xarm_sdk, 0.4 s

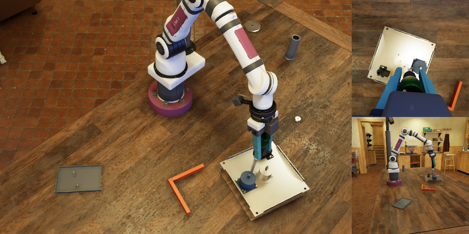R 446 -60 967, 26 -2 -96, -7 -100 0, 34. Camera 673 -657 1880, -42 44 -79, 70 71 2
arm.set_servo_cartesian([446.2, -60.2, 966.6, 180.0, -15.4, -3.9])
arm.set_gripper_position(362)

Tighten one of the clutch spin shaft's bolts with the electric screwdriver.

arm.set_servo_cartesian([454.3, -46.0, 971.8, 179.9, -14.6, -3.9])
arm.set_gripper_position(256)
